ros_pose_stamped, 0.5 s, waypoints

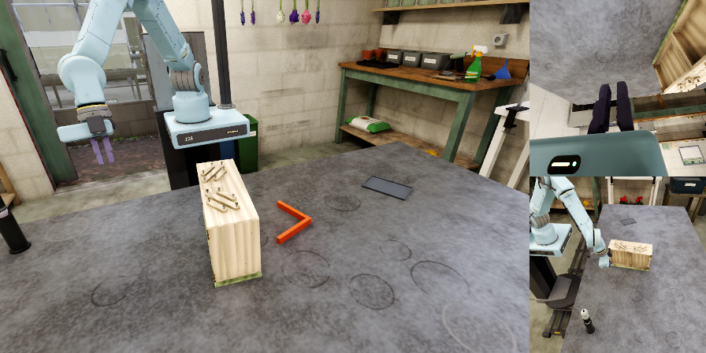R 562 -290 247, 37 5 -93, -8 100 2, 10. Base. Camera 1273 -186 521, -81 34 -48, 40 92 -2
pose: {position: {x: 0.5621, y: -0.2895, z: 0.2472}, orientation: {x: -0.038, y: 0.981, z: 0.018, w: 0.187}}
gripper: {position: 0.0101}
base: {forward: 0.0000, left: 0.0000, turn_left: 0.000}

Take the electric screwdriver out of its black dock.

pose: {position: {x: 0.5624, y: -0.2887, z: 0.2475}, orientation: {x: -0.042, y: 0.982, z: 0.016, w: 0.185}}
base: {forward: 0.0000, left: -0.0743, turn_left: 0.000}
